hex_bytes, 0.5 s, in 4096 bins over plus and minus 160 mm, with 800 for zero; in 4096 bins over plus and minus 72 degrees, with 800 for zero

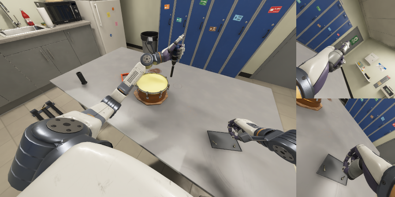R 407 477 202, 2 100 6, 14 -6 99, 0, tips 19 41 105, 19 55 107, 6 45 62, -10 43 56, -22 42 51. L 208 210 531, 90 -11 -41, -39 17 -90, 0, tips 66 -94 80, 22 -38 71, 5 -37 69, -11 -34 67, -27 -38 70. Base. Head 32 48. Camera 565, 0 74 67, 100 0 0

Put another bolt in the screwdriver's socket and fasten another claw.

826B9B6595DD7A673DFFF8008008008037F27FE80080080080080080080080080094FC19B1F70E8187D3FFF800800800800800800800800800800800800800800800800800800800800
